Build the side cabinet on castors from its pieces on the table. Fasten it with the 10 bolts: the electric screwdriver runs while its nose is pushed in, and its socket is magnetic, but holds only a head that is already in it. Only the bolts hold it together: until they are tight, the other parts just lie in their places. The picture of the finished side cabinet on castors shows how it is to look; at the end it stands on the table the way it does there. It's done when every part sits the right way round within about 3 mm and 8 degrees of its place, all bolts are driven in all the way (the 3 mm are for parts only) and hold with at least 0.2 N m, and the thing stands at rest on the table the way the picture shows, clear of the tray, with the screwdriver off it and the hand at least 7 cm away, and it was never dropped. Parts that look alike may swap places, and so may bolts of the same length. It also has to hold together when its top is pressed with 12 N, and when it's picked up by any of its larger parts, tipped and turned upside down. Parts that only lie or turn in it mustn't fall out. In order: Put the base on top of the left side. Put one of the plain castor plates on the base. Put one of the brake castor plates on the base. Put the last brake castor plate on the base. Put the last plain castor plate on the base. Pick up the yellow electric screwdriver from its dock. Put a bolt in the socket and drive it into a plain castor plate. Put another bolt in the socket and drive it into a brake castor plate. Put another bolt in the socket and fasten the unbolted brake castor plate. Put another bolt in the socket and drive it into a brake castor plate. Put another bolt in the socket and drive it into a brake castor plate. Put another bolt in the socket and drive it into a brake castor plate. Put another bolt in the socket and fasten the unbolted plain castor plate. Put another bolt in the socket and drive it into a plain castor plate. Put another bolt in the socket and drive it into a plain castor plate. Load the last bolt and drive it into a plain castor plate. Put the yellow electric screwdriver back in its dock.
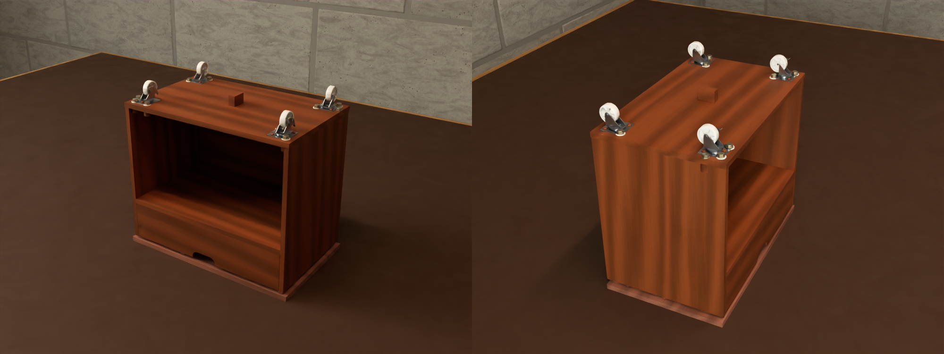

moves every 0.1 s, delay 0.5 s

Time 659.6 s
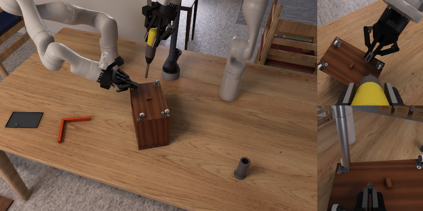C545 R481681457587549507509499400002e365616509 L499634464459589481435486575037e602564514

hold
R500499500
hold
hold
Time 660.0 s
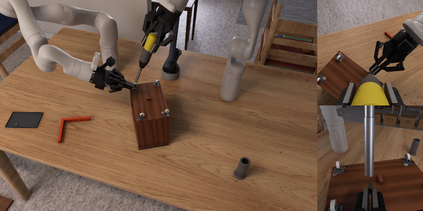C545 R477680455590543502502500400002e360619513 L497633454449583477430474566037e603564517

hold
hold
hold
hold
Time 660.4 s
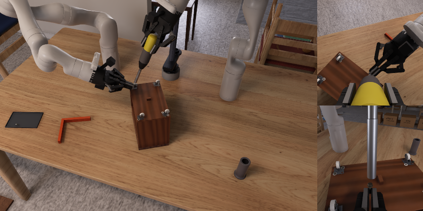C545 R478680455590543502502500400002e360619513 L497633454448582477429474566037e603564517

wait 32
R501500500
R502499500
R502499500
R501498499
R501497499
R502496499
R502496500
R501496500
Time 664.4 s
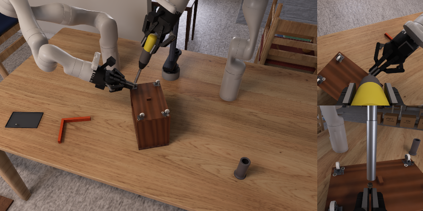C545 R478679455590543502502500400002e360619513 L497633454448582477429474566037e603564517

R501496500
R501495499 L500499500
R502495500
R503496500500500499507
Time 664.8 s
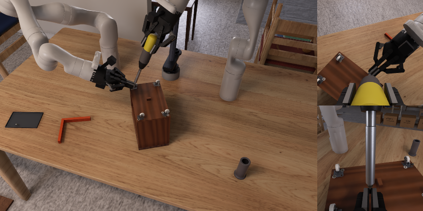C545 R479678455590543502502500400002e361618512 L497633454448582477429474566037e603564517

R502495500500500499505
R502495500
R502495500
hold
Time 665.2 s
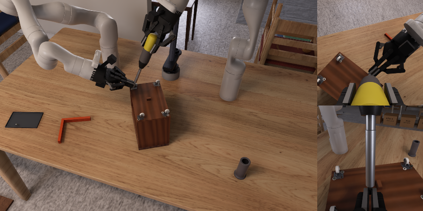C545 R479677455590543502502500400003e361617513 L497633454448582477429474566037e603564517

R501498500
R500499500
R500500500
R500501500
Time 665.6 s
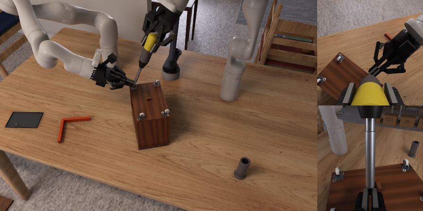C545 R479676455590544501502500400003e362616513 L497632454448582477429474566037e603564517

R500501500
hold
hold
hold
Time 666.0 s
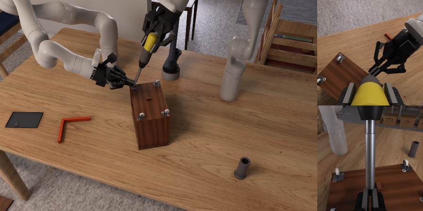C545 R479676455590543502502500400003e362616513 L497632454448582477429474566037e603564517

hold
hold
hold
hold
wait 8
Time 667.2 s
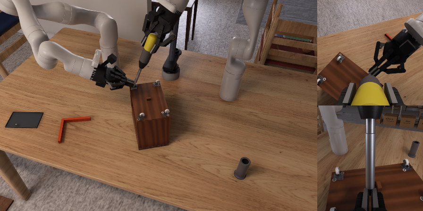C545 R479676455590543502502500400002e362617513 L497633454448582477429474566037e603565517

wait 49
R501500500500500499514
R501500500500500499511
hold
hold
L500497500499500501500
R497501500
R493500500 L500498500
R485499500501500501500
R478498500 L501499499
